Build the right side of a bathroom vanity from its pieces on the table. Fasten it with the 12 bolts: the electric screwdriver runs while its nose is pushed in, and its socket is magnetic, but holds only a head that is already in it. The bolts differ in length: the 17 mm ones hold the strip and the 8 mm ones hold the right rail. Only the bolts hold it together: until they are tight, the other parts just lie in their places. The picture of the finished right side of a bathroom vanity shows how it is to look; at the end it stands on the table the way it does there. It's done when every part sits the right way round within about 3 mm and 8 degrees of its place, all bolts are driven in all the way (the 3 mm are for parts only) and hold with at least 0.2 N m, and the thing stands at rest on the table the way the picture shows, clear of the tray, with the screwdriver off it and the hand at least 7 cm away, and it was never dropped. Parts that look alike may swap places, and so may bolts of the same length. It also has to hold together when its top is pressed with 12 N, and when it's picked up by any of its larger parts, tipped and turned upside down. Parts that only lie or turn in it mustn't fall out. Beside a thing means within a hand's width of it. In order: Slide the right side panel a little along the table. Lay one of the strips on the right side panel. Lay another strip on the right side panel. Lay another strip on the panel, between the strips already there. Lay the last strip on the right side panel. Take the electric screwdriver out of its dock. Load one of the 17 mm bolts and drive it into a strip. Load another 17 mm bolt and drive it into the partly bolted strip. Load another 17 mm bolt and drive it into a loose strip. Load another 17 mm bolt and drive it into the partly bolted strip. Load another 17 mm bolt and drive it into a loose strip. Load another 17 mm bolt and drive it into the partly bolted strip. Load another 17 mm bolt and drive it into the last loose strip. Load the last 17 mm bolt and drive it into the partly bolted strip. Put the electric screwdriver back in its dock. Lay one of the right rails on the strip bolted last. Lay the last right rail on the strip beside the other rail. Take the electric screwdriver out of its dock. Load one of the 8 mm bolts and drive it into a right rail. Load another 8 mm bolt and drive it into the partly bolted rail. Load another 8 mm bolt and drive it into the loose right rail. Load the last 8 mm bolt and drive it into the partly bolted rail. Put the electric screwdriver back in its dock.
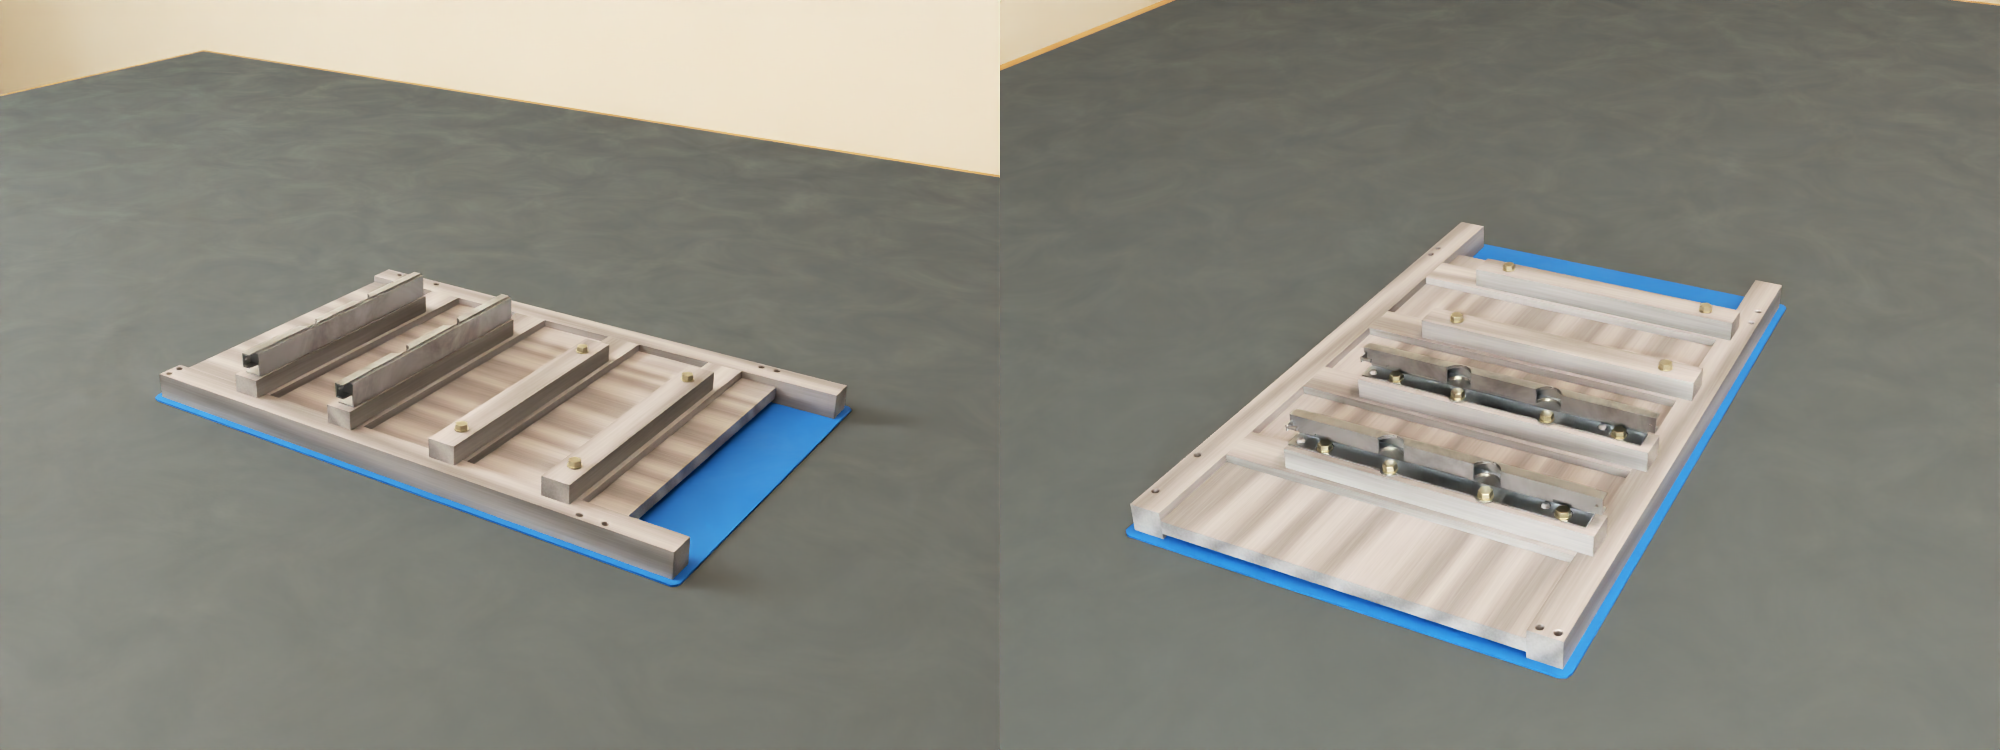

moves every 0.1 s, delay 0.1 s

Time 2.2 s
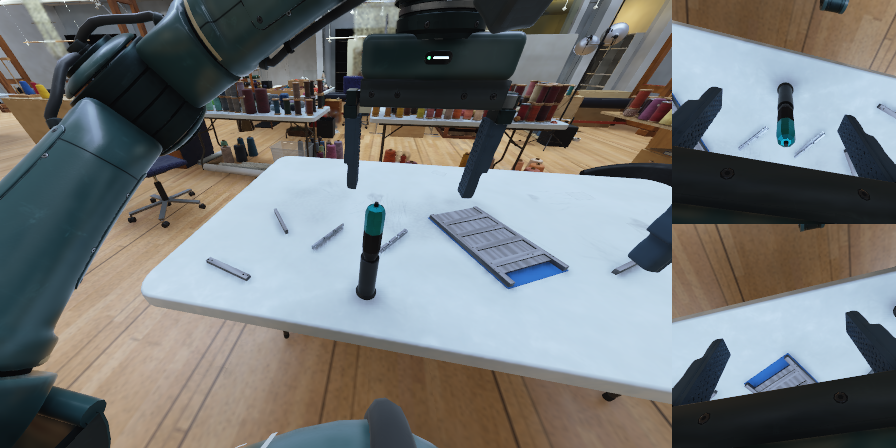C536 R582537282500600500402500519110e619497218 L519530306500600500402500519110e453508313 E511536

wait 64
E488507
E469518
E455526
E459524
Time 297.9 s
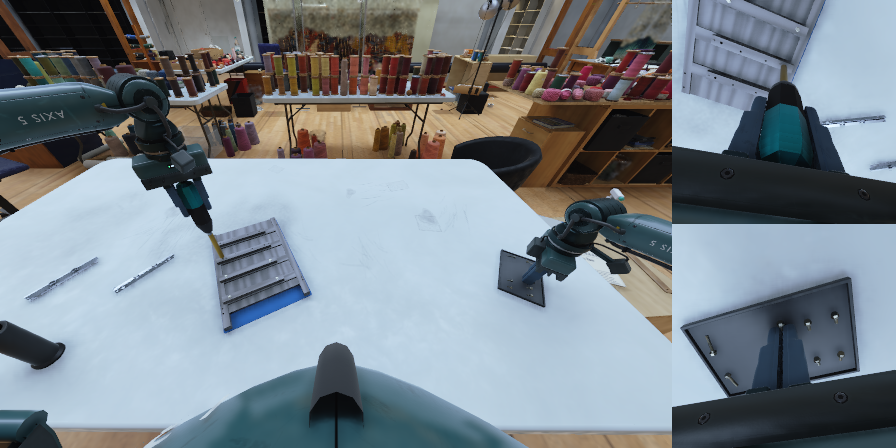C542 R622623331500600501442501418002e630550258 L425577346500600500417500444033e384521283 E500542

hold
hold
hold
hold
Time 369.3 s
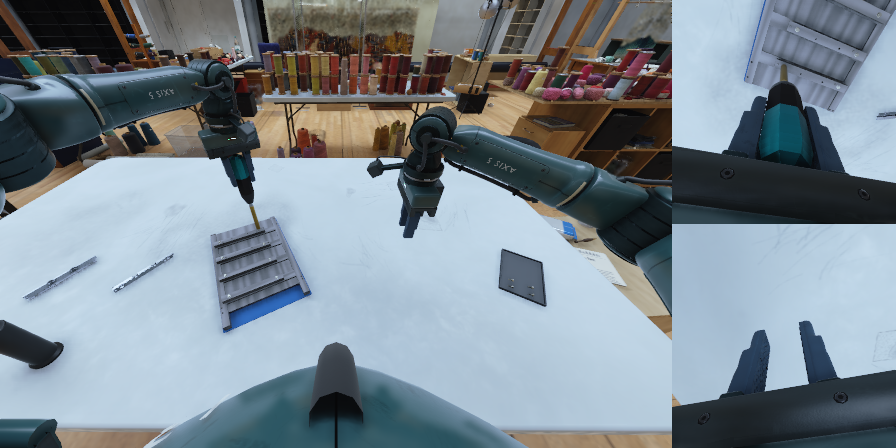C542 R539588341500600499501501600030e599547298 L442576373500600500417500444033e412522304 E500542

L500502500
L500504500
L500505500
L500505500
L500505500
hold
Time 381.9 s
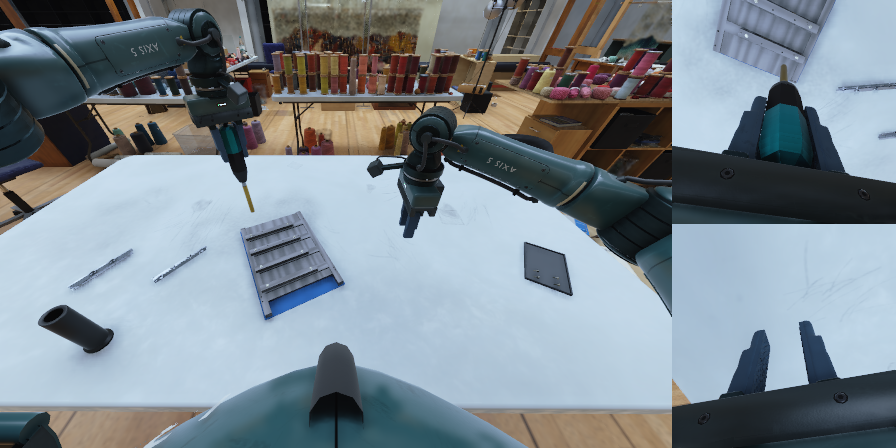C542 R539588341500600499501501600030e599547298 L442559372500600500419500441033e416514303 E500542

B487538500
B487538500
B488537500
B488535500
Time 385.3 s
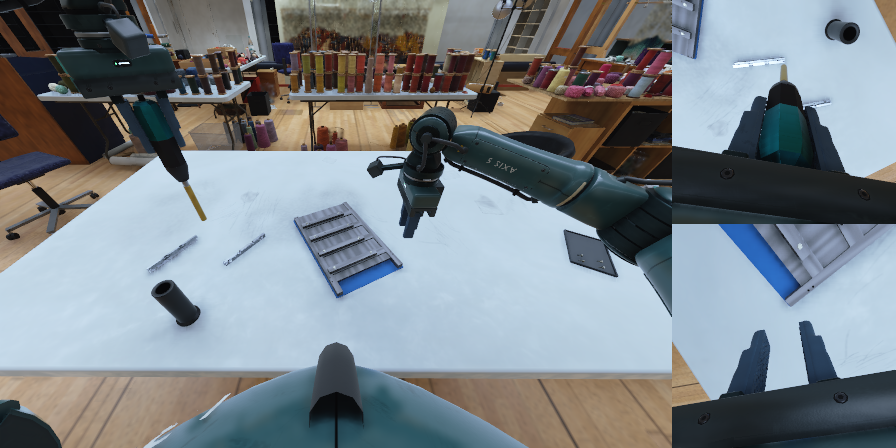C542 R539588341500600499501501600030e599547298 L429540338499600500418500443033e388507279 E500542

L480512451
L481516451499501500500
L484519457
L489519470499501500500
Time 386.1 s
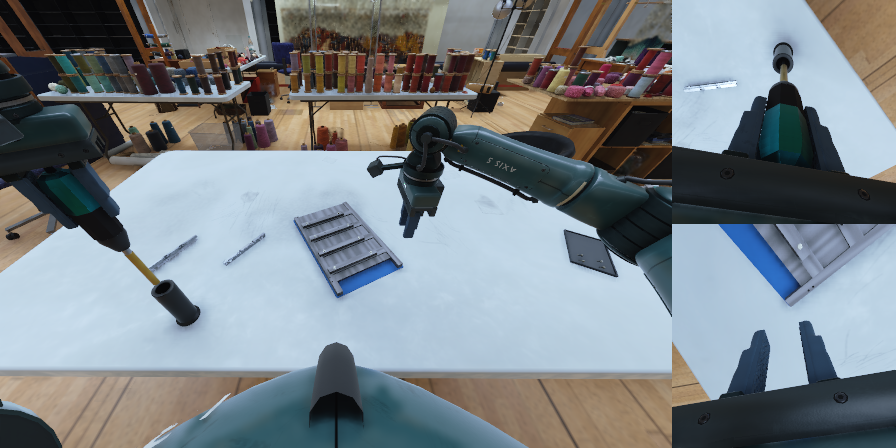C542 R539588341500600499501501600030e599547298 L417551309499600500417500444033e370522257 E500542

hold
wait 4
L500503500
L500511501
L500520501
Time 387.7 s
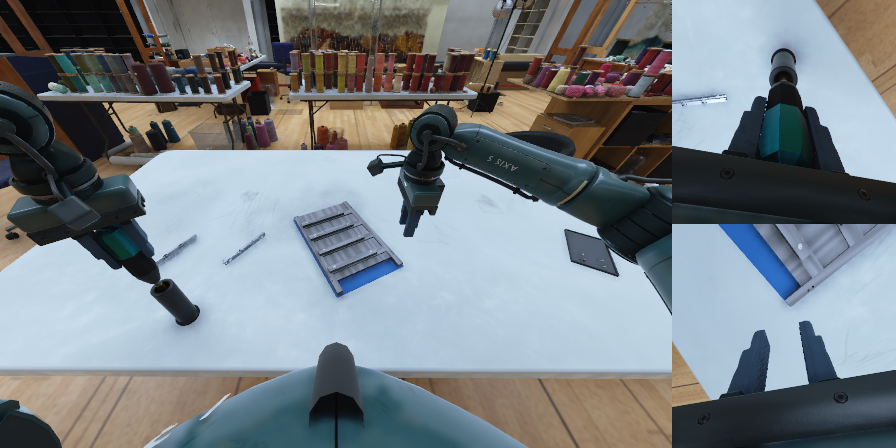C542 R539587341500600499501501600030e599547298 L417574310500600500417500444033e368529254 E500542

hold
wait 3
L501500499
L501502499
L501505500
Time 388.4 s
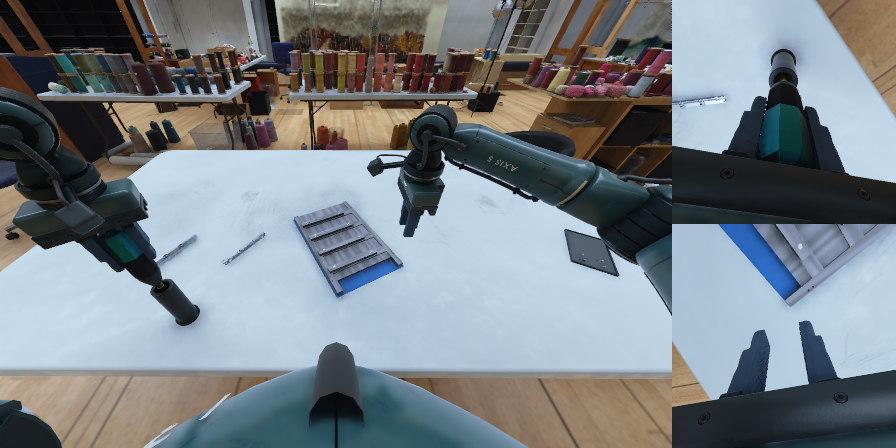C542 R539587341500600499501501600030e599547298 L417575310499600500417500444033e368529254 E500542

L501507500
L501508500
L500507500
L500506500
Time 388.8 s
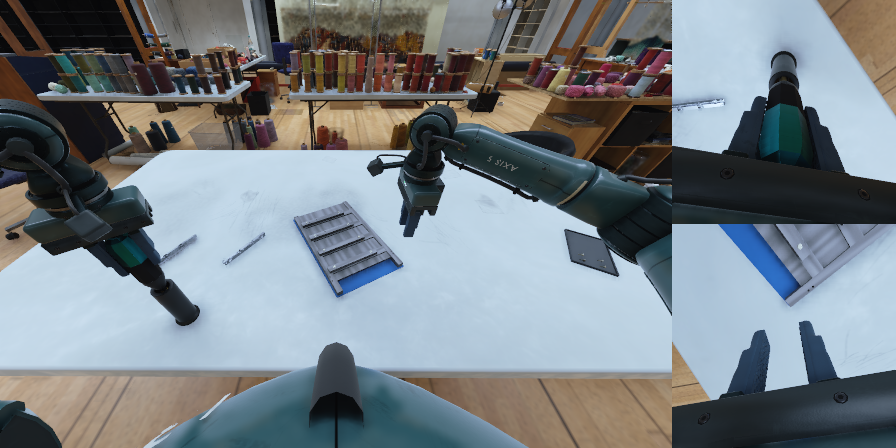C542 R539587341500600499501501600030e599547298 L417578309499600500417499444033e367530254 E500542

L500505500
L500503499
L500502499
hold
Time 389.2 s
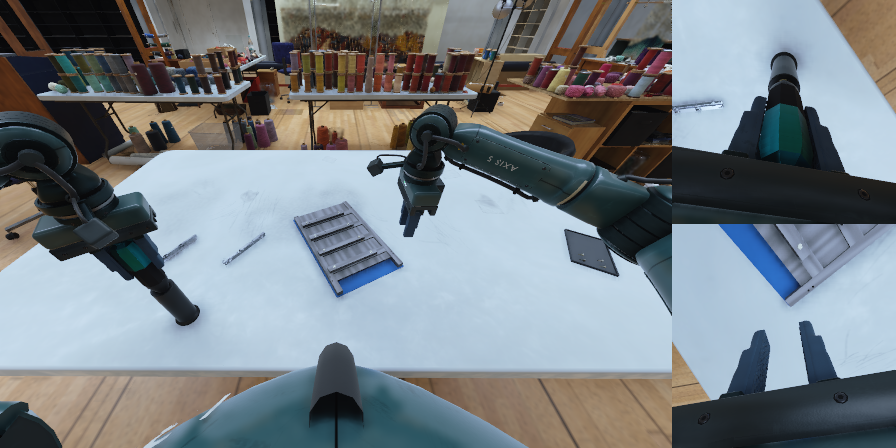C542 R539587341500600499501501600030e599547298 L417581309500600500417500444033e367531254 E500542

hold
L500499500
hold
hold
L500500500500500500522
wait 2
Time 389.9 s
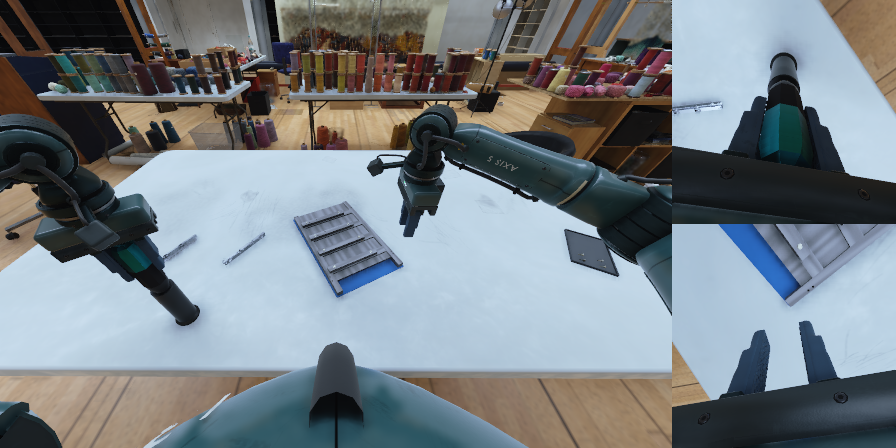C542 R539587341500600499501501600030e599547298 L417582309500600500417500444034e367531254 E500542

hold
hold
hold
hold
L500496500
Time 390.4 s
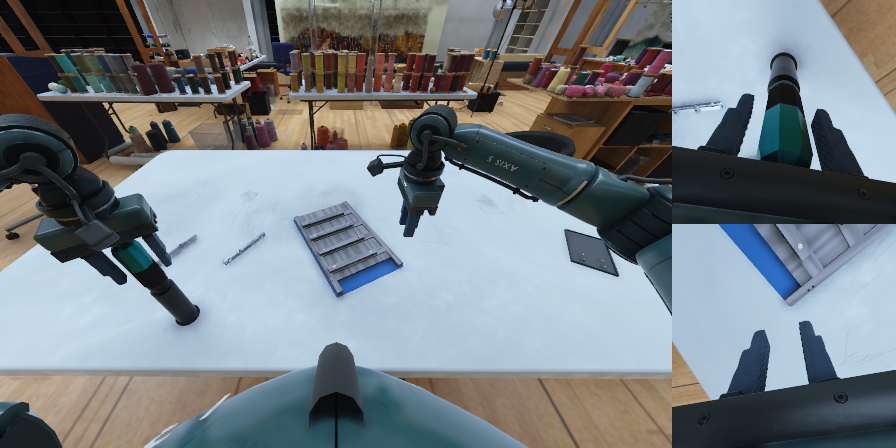C542 R539587341500600499501501600030e599547298 L417581309500600500417500444055e367531254 E500542

L500490500
L500478500
L500467500
L500459500
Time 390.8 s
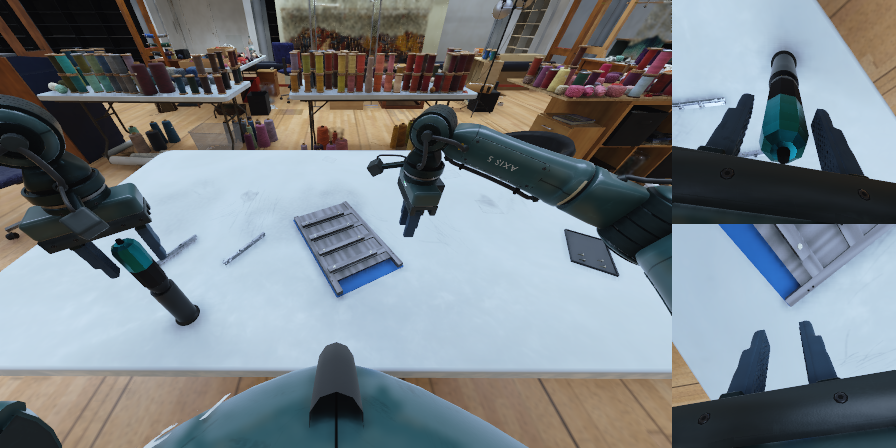C542 R539587341500600499501501600030e599547298 L417575309500600500417500444055e367530254 E500542

L500457500e504483504
L500464501
L500472501
L500484500
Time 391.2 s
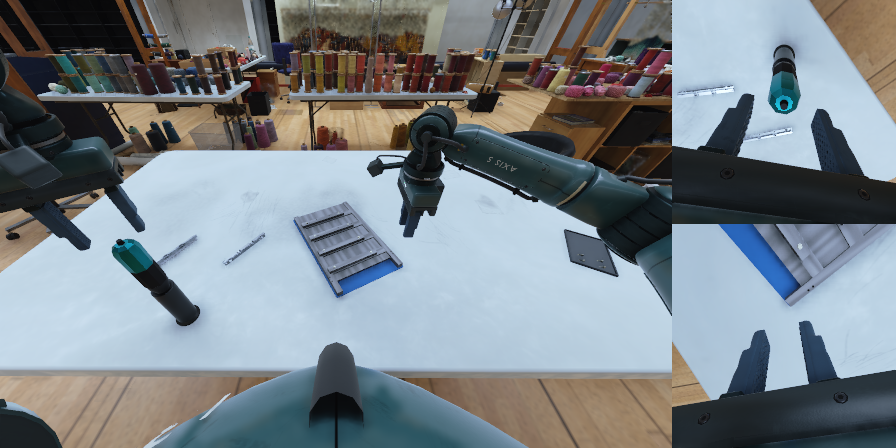C542 R539588341500600499501501600030e599547299 L417559310500600500417500444055e369524255 E500542

hold
hold
hold
hold
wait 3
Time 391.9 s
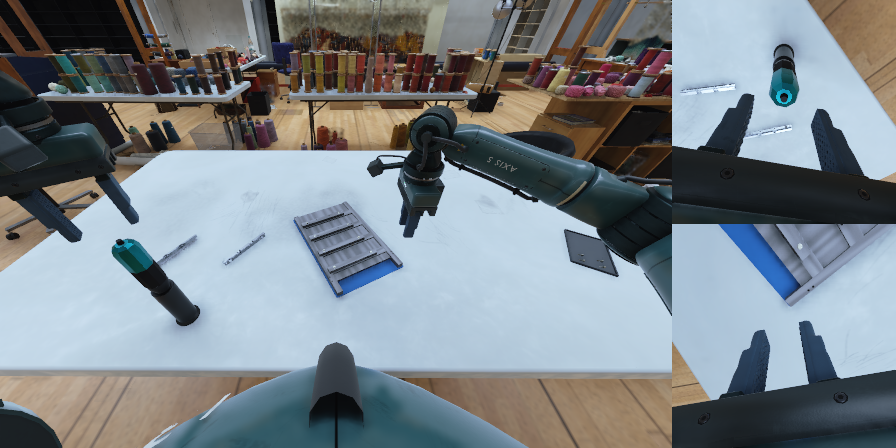C542 R539588341500600499501501600030e599547298 L417556310500600500417500444055e369523256 E500542

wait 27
L500500500500500500529
L496504505500495500500
L490511512500486500500
L484519521500477500500
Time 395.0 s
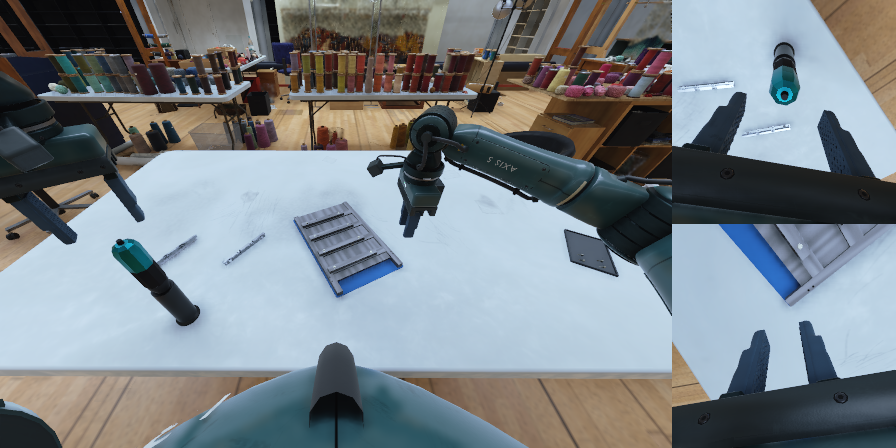C542 R539588341500600499501501600030e599547299 L416557311499600500420500440073e369523256 E500542

L480525528500470500500
L477528532500466500500
L476529533501465500500e503500510
L477529532501465501500
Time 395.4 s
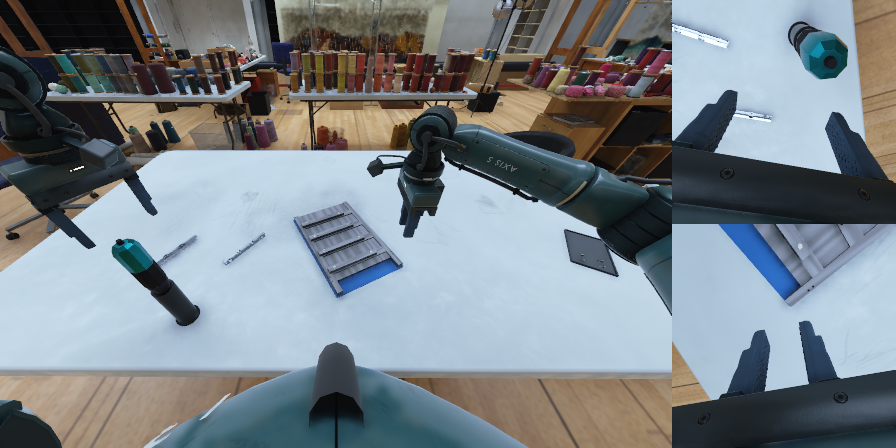C542 R539588341500600499501501600030e599547298 L407568323500600499453499412084e370525259 E500542

L476529531501464501500
L476530531500464500500
L476529532501465500500
L477529532501466501500
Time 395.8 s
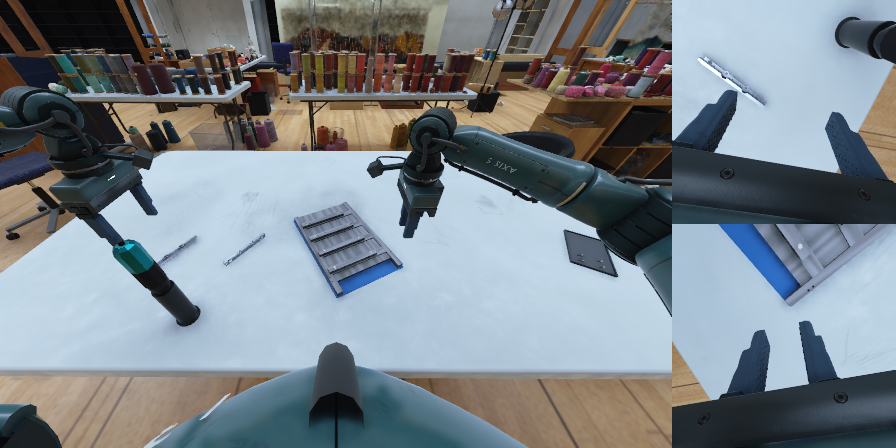C542 R539588341500600499501501600030e599547298 L397581336500600499504499400084e372526265 E500542

L477530531501465501500
L477530532501465500500e513503525
L477530532501465500500
L478530532501466501500
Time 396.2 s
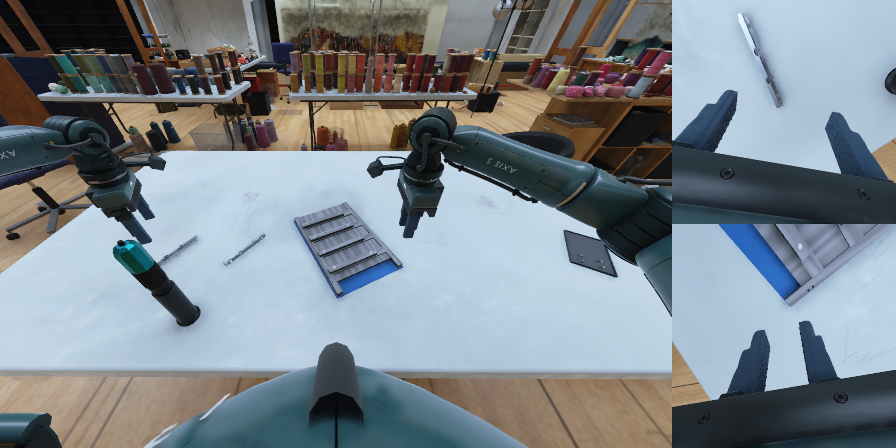C542 R539588341500600499501501600030e599548298 L388594349500600499552499414084e376528274 E500542

L478532531501466501500
L481530527501471500500
L487524520501480500500
L493515512501488500500
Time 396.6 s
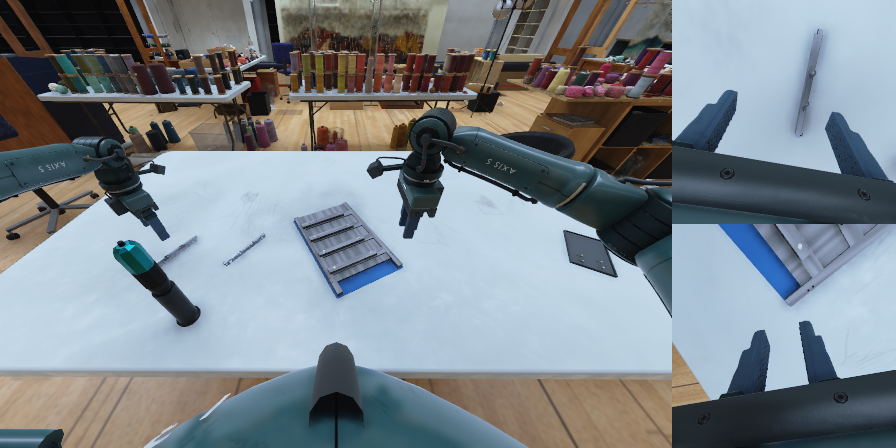C542 R539589341500600499501501600030e599548298 L379607361500600499584499445084e385534287 E500542

hold
L500501501
hold
L500500500
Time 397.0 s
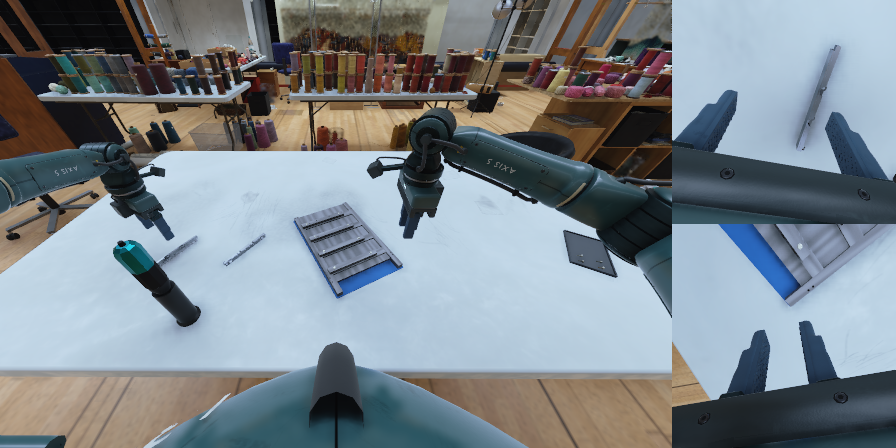C542 R539588341500600499501501600030e599548298 L378609363500600500587500451084e388537290 E500542

hold
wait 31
L502501499500500500460
L506503495500500500460
L511506491500500500462
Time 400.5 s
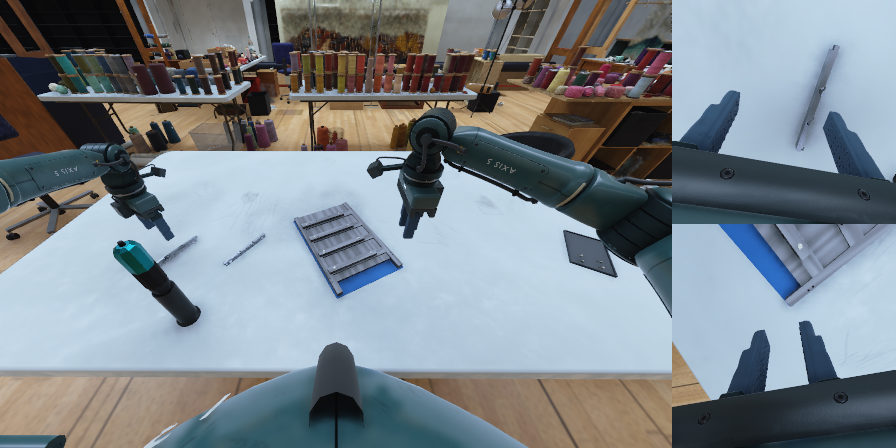C542 R539588341500600499501501600030e599548298 L379610362500600500587500451076e387537290 E500542

L514510489
L515516489
L513521491
L508522493
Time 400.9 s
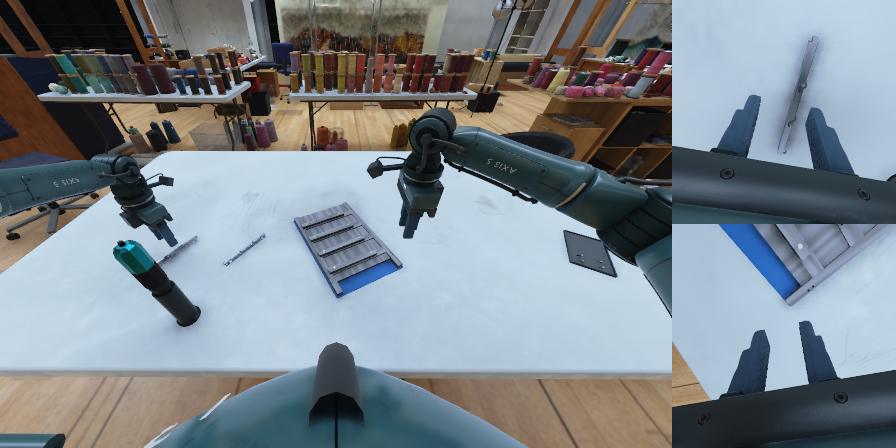C542 R539588341500600499501501600030e599548298 L384615358500600500587500451042e384537286 E500542

L505519497
L502514499
L501507500
L500503499
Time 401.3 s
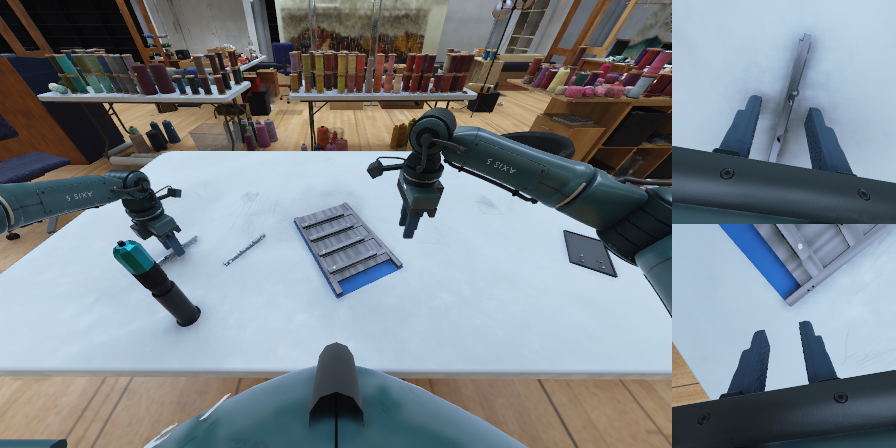C542 R539588341500600499501501600030e599548298 L386622356500600500587500451042e384540286 E500542

L500501500
hold
hold
hold
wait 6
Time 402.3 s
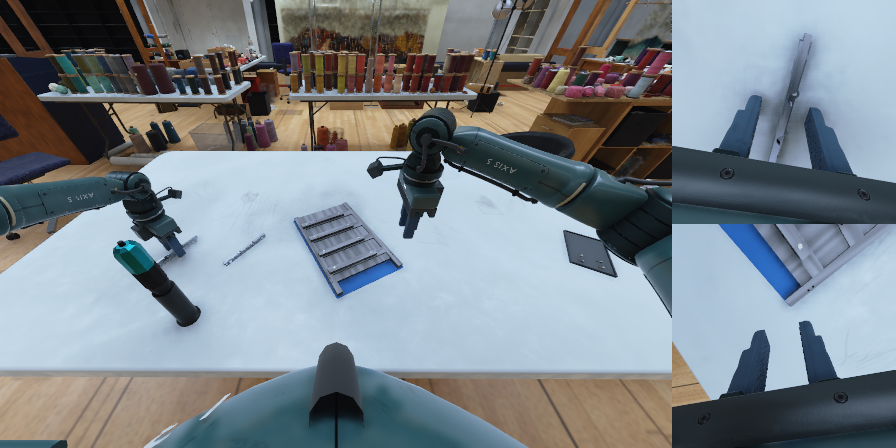C542 R539588341500600499501501600030e599548298 L386622356500600500587500451042e384540287 E500542

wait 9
L500500499500500500460
L500499499500500500460
L500499499500500500461
hold
hold
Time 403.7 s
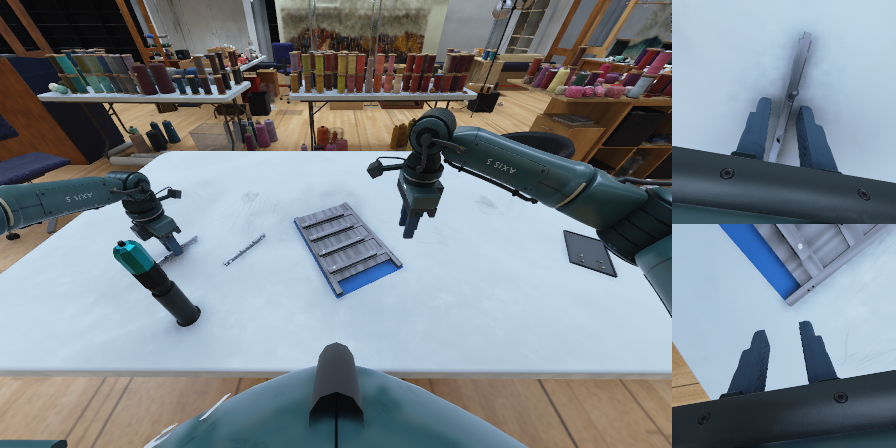C542 R539588341500600499501501600030e599548298 L386622356500600500587500451021e384540286 E500542

hold
hold
hold
hold
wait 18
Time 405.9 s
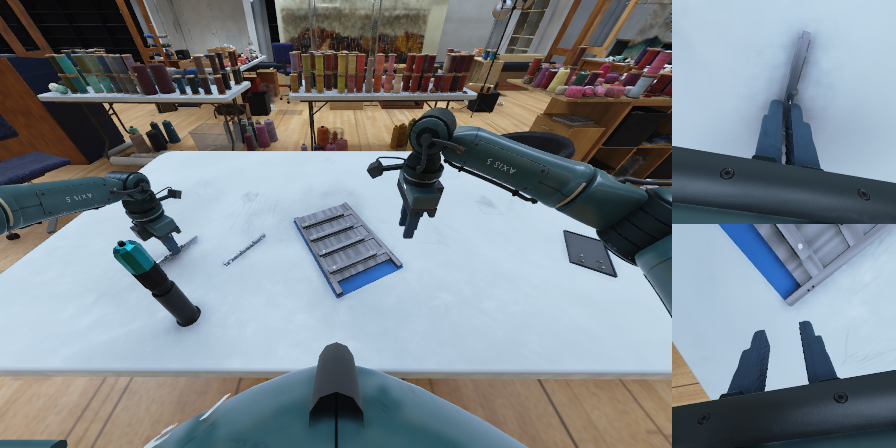C542 R539588341500600499501501600030e599548298 L386622356500600500587500451005e384540286 E500542

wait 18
L500496500
L500486500
L500474500e498486496
L500465500
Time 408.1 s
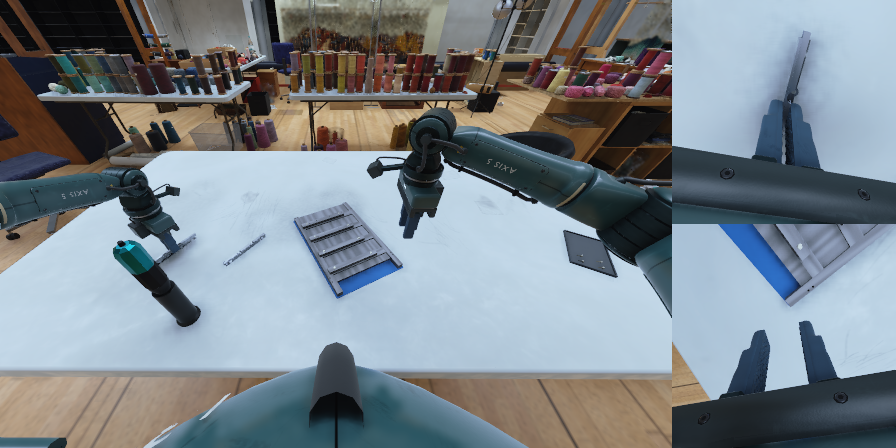C542 R539588341500600499501501600030e599547298 L386618356500600500587500451005e383539286 E500542

L499460500
L499457500
L499462500
L500470500
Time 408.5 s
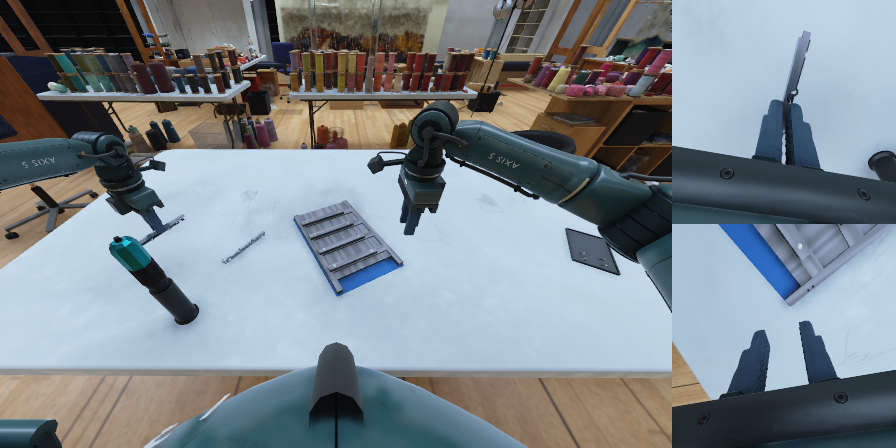C542 R539586341500600499501501600030e599547299 L386599356500600500587500451005e382529283 E500542

L500480500
hold
L500498500
hold
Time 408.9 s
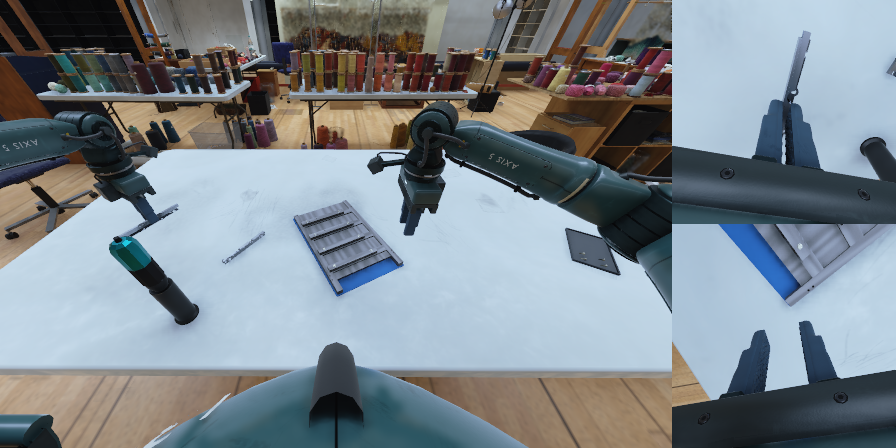C542 R539586341500600499501501600030e599547299 L386593356500600500587500451005e382526282 E500542

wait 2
B506500500
B520500500
B536500500
B544501500
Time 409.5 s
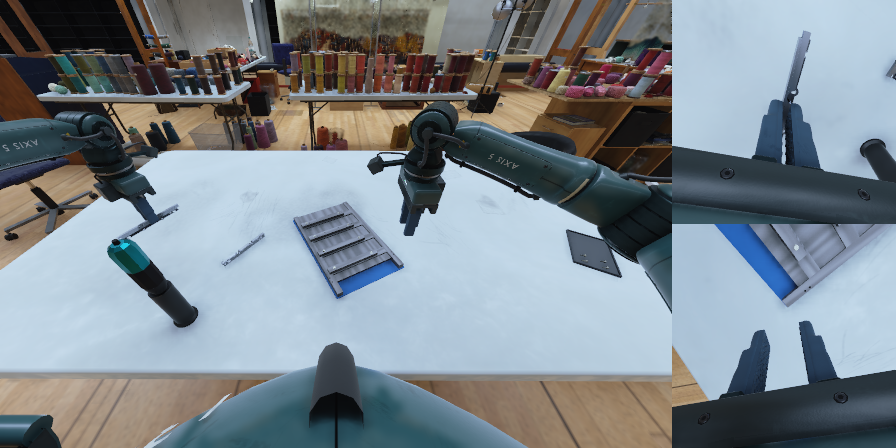C541 R539586342500600499501501600030e599547299 L386592356500600500587500451005e382527283 E500542

B542501500
B530500500
B513500500
hold
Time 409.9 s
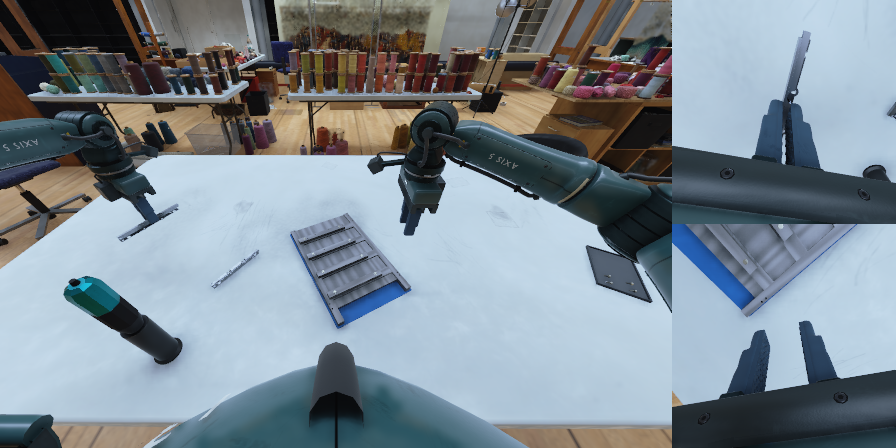C542 R539586341500600499501501600030e599546298 L386593356500600499587500451005e382526281 E500542

hold
hold
hold
hold
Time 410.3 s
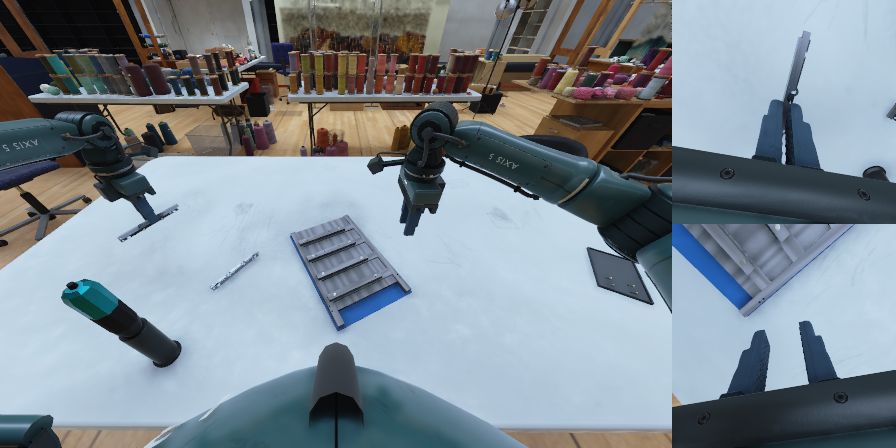C542 R539586341500600499501501600030e599547299 L386593356500600500587500451005e382526282 E500542

hold
hold
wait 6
R508497499e507494496 L507499500500495500500
R521493498e516487490 L518497500500487500500
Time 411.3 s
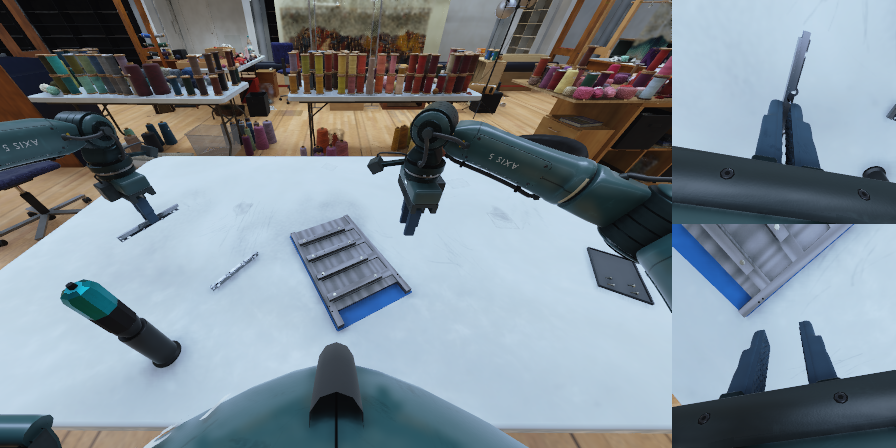C542 R539586341500600499501501600030e599547299 L386593356500600500588500452005e382526282 E500542

R536489496 L531497500500478500500
R546486495 L540498501500470500500
R545487495 L545500501500466500500
R535489496 L547500501500466500500
